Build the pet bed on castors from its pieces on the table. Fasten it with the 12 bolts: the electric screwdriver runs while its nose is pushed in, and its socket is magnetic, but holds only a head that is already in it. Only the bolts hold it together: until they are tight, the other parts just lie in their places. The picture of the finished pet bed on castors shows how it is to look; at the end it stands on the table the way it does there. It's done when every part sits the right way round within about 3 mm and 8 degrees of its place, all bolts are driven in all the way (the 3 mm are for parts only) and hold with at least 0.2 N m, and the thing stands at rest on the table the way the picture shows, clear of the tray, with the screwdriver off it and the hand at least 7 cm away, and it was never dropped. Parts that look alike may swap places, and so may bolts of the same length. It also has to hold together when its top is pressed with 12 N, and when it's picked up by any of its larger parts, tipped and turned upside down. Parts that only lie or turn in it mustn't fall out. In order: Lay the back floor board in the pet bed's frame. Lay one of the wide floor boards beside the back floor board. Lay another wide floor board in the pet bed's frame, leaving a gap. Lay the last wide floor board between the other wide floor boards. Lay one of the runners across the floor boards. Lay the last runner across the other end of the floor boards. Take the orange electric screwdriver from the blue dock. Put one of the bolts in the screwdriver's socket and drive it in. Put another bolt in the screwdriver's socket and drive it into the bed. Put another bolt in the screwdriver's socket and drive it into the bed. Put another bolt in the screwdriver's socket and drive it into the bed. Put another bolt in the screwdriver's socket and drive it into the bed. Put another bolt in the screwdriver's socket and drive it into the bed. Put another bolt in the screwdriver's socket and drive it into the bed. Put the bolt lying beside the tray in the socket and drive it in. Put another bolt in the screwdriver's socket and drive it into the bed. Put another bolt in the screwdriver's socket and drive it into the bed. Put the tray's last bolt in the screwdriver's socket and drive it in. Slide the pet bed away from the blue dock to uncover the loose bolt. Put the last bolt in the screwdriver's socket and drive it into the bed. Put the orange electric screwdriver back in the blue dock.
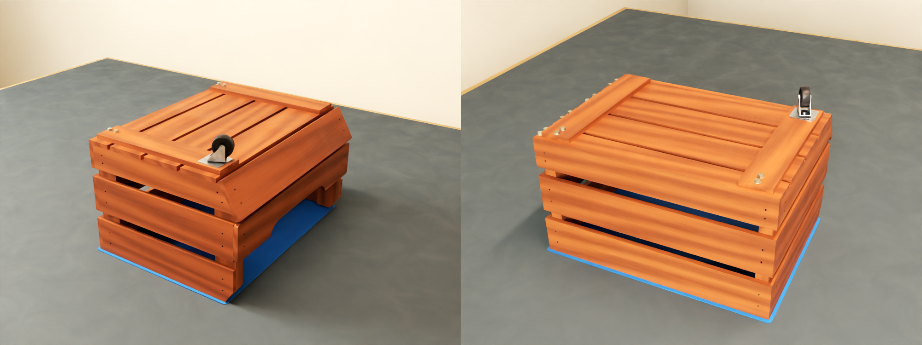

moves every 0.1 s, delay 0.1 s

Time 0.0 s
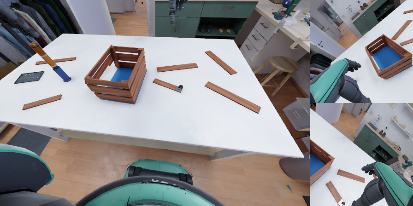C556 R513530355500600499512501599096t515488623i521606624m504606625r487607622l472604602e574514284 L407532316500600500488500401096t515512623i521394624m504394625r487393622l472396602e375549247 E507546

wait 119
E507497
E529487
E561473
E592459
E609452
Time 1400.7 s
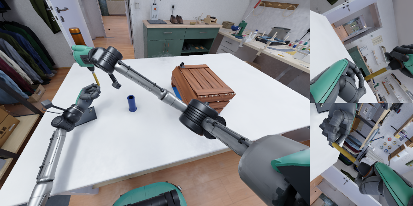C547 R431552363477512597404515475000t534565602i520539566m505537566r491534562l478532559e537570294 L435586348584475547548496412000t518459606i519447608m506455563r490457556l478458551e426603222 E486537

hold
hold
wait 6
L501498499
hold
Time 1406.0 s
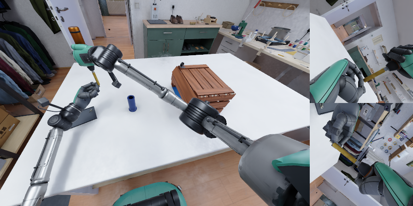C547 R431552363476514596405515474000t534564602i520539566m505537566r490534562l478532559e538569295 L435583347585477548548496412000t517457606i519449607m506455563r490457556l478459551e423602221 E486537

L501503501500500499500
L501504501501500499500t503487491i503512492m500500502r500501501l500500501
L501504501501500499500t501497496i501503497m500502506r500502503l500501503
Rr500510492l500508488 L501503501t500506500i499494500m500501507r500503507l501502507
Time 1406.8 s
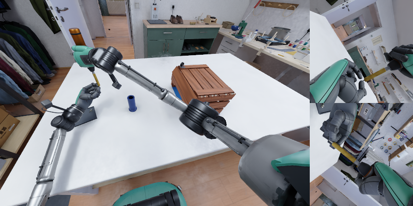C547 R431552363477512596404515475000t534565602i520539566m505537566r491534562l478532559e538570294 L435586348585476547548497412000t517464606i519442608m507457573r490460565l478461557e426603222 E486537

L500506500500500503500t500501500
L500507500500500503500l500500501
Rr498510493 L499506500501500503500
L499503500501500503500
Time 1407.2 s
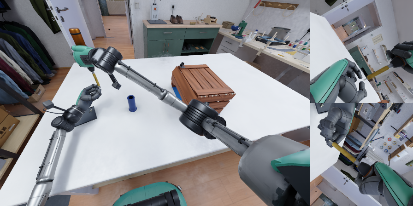C547 R431552363477512596404515475000t534565602i520539566m505537566r491534562l478532559e537570294 L435589348586480547548499412001t518465606i519442608m507457574r490460566l478461559e426603223 E486537

Ll501500501
hold
hold
hold
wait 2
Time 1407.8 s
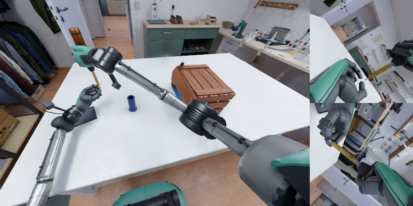C547 R431552363477512597404515475000t534565602i520539566m505537566r491534562l478532559e538570294 L435589348586481547548500412001t518465606i519442608m507456574r490460566l479461560e426603223 E486537

hold
hold
hold
Rr499510492
hold
Rl500507489
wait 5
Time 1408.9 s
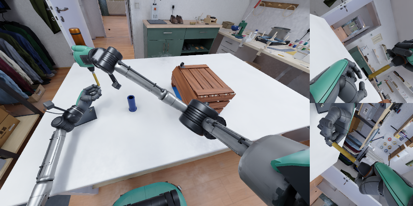C547 R431552363477512597404515475000t534565602i520539566m505537566r491534562l478532559e538570294 L435589348586481547548500412001t518465606i519442608m507456574r490460566l479461560e426603223 E486537

hold
hold
hold
hold
Rr499510493
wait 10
Rl500508488
hold
hold
hold
hold
hold
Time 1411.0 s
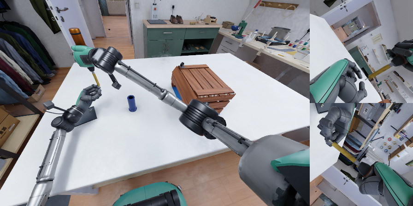C547 R431552363477512597404515475000t534565602i520539566m505537566r491534562l478532559e538570294 L435589348586481547548500412001t518465606i519442608m507456574r490460566l479461560e426603223 E486537

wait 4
Rr498510492
hold
Rl501508488
hold
hold
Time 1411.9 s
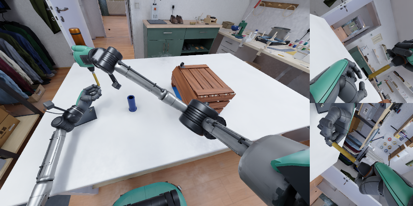C547 R431552363477512597404515475000t534565602i520539566m505537566r490534562l478532559e538570294 L435589348586481547548500412001t518465606i519442608m507456574r490460566l479461560e426603223 E486537

hold
hold
Rr499510493
hold
hold
hold
Rl500508489
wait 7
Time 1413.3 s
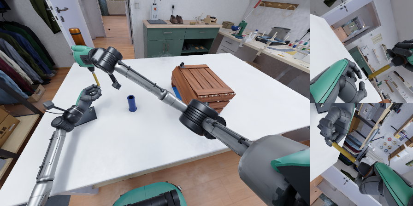C547 R431552363477512597404515475000t534565602i520539566m505537566r490534562l478532559e538570294 L435589348586481547548500412001t518465606i519442608m507456574r490460566l479461560e426603223 E486537

hold
L501500499
R501496500 L500501499
R503494500498500499500 L499503499499499502500
R510494500495500497500 L496505497499497507500
R520496499491500494500 L493506495499495513500
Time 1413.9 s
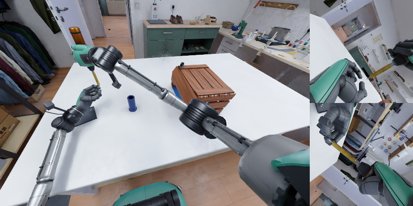C547 R432551363477514596404515475000t534565602i520539566m505538566r490534562l478532559e539569295 L435590348586483548549500413001t518465606i519442608m507456574r490460566l479461560e425603222 E486537

R533500499486500491500 L490506492498492521500
R543505499482500488500 L488505490497490527500
R548507499479501486500 L490504488497490530500
R549508499479500485500r499510492 L496502488498492530500
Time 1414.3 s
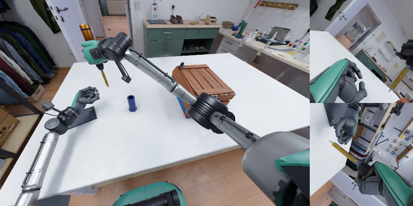C547 R446553362480535591407523471000t534565602i520539566m505537566r490534562l478532559e548564299 L430594345580512558557515419001t518465606i519442608m507456574r490460566l479461560e415600213 E486537

R549506498479499486500 L509499488498496529500
R549504497480497487500 L519498488496500528500
R550498492483494490500 L521504490489501525500
R550494488485490494500 L516514492482500521500
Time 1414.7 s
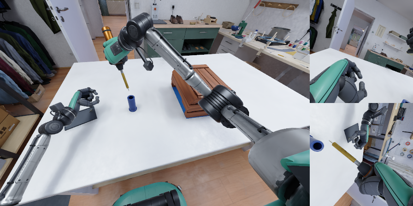C547 R467557361487561578414531461000t534565602i520539566m505537566r491534562l478532559e557559301 L434595340566545560550533420001t517465606i519442608m507456574r490460566l479461560e414600209 E486537

R550491485486488496500 L508521495477496516500
R549490484487487497500 L500525496474492512500
R549490485489487499500r499510493 L489522495474485509500
R550491487491487501500l499507489 L479516493477480509500
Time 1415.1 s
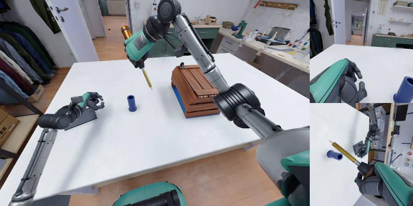C547 R487554354477574563424527441000t534565602i520539566m505537566r491534562l478532559e569559300 L436606338550575544551515415001t517465606i519442608m507456574r490460566l479461560e420602216 E486537

R551491490496489506500 L471510491480476509500
R552491494500491510500 L467507490481474510500
R554491497503492513500 L465506489482474510500
R555491498504492514500l500508489 L467506490483475509500
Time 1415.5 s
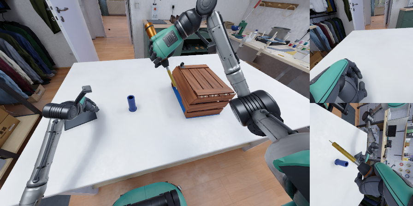C547 R507550350460572556431517429000t534565602i520539566m505537566r491534562l478532559e584563293 L422611333526591533577501436001t517465606i519442608m507456574r490460566l479461560e424602224 E486537

R554492498505494514500 L473508493487480507500
R553494498506496513500 L481510496490486506500
R552495497508500512500l500508489 L490509497494492504500
R552496497510505510500 L496506499
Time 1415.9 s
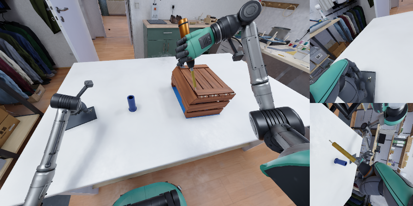C547 R529546349442557559434510425000t534564602i520539566m505537566r491534562l478532559e596568282 L412614330510597521591500458001t517465606i519442608m507456574r490460566l479461560e425600230 E486537

R551498498512508508500 L499504499
R551499498512509508500
R550499498512509508500
R550499498512509507500l501508489
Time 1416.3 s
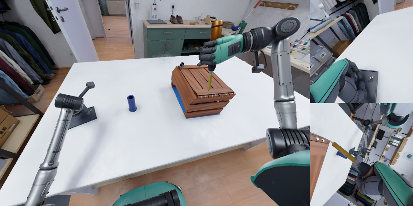C547 R550545349443537573425513435000t534565602i520539566m505537566r491534562l478532559e602576268 L411616330509597521591500459001t517465606i519442608m507456574r490460566l479461560e425600230 E486537

R550499498512509507500
R549500498511509507500
R540502498508507506500
R529504498506505504500
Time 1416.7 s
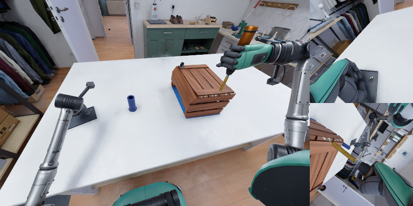C547 R570544349449517585416514447000t534565602i520539566m505537566r491534562l478532559e601583260 L411616330509597521591500459001t517465606i519442608m507456574r490460566l479461560e425600230 E486537

R516504499503503502500
R506503500
R501501500
Rl500508489
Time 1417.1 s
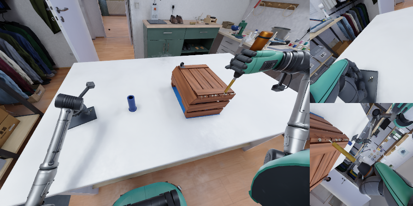C547 R576545348452512587414514450000t534565602i520539566m505537566r491534562l478532559e600585259 L411616330509597521591500459001t517465606i519442608m507456574r490460566l479461560e425600230 E486537

hold
R500499500
hold
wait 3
L500499500e493497500
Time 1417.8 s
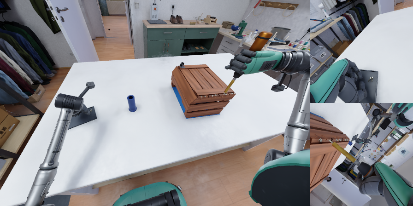C547 R576546348452512587414514450000t534565602i520539566m505537566r491534562l478532559e600585259 L411616330509597521591500459001t517465606i519442608m507456574r490460566l479461560e425600230 E486537

Rr498510493 Le476491499
Ri500508491 Le463484499
Le458480500
Le460476502
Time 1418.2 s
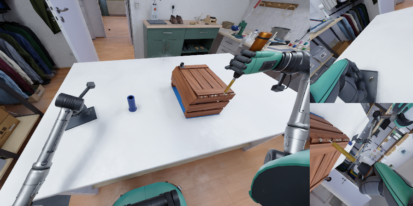C547 R576546349452512587414514450000t534565602i520539566m505537566r490534562l478532559e600585259 L411616330508597521591501459001t517465606i519442608m507456574r490460566l479461560e412595230 E486537

Le463474503
Le466471504
Le469470505
Le472469506
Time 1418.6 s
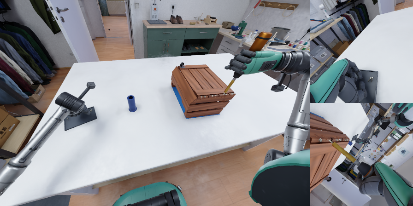C547 R576546349452512587414514450000t534565602i520539566m505537566r490534562l478532559e600585259 L411616330508597521591501459001t517465606i519442608m507456574r490460566l479461560e398583231 E486537

Le475469507
Rr499510493 Le479469507
Le482469508
Le485469508
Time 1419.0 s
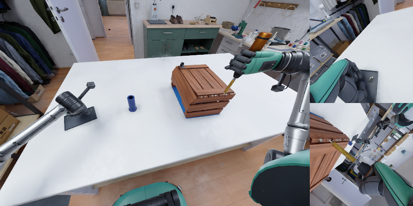C547 R576546349452512587414514450000t534565602i520539566m505537566r490534562l478532559e600585259 L411616330509597521591501459001t517465606i519442608m507456574r490460566l479461560e389570235 E486537

Le490478506
hold
hold
Ri501507490
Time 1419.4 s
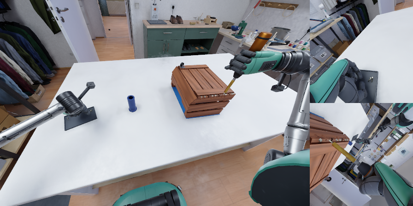C547 R576546349452512587414514450000t534565602i520539566m505537566r490534562l478532559e600585259 L411616330509597521591500459001t517465606i519442608m507456574r490460566l479461560e386565236 E486537

hold
hold
hold
hold
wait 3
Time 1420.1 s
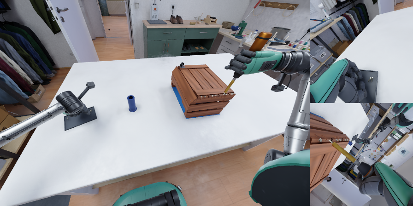C547 R576546349452512587414514450000t534564602i520539566m505537566r491534562l478532559e600585259 L411616330509597521591500459001t517465606i519442608m507456574r490460566l479461560e386565236 E486537

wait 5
Ri500508491r499510492
hold
hold
hold
hold
Rr499510493l499508489
hold
hold
Rl500507489
hold
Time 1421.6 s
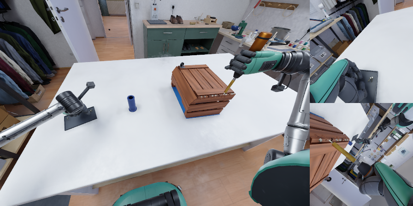C547 R576546349452512587414514450000t534565602i520539566m505537566r491534562l478532559e600585259 L411616330509597521591500459001t517465606i519442608m507456574r490460566l479461560e386565236 E486537

hold
hold
hold
hold
Rl501508489
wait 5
Ri501508491
hold
hold
hold
R500499500
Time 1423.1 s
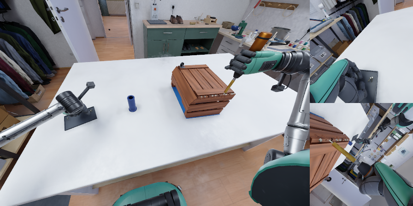C547 R576546349452512587414514450000t534565602i520539566m505537566r491534562l478532559e600585259 L411616330509597521591500459001t517465606i519442608m507456574r490460566l479461560e386565236 E486537

R501500501
R501501501
R501502501500501500500r498510493
R500502501
R500502500
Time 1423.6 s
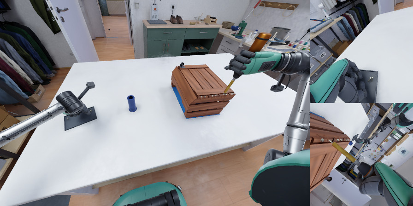C547 R577547349452511587414514451000t534565602i520539566m505537566r490534562l478532559e599585259 L411616330509597521591500459001t517465606i519442608m507456574r490460566l479461560e386565236 E486537

R500502499
R500501499l500507489
hold
Rr499510493
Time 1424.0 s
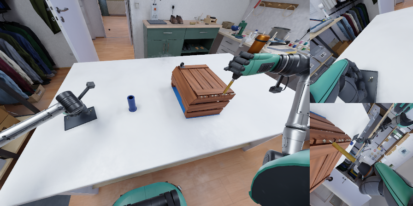C547 R577548349452511587414514451000t534564602i520539566m505537566r491534562l478532559e599586258 L411616330509597521591500459001t517465606i519442608m507456574r490460566l479461560e386565236 E486537

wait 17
Rm499510493l501508489
hold
hold
hold
hold
hold
Ri500507490m500510493
hold
hold
hold
hold
hold
Rl500507490
hold
hold
hold
hold
hold
hold
hold
hold
hold
R500500499r499510492 L500501501
R500501500499499499500l501507489 L501503503500499500500
R500502500 L502506505500498500500
R500502500i501508491 L503508508500497500500
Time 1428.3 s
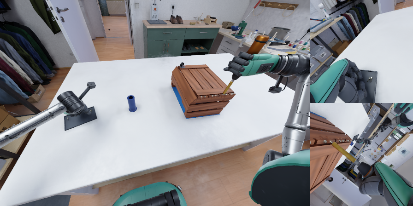C547 R576548349452512587414514450000t534564602i520539566m505537566r491534562l478532559e599585259 L412617332509597521592500460001t517465606i519442608m507456574r490460566l479461560e387566237 E486537

R500502500 L504508508500497500500
R500501500 L502507506
R500501500r499510493 L501506503500498500500
R499501500 L500505501
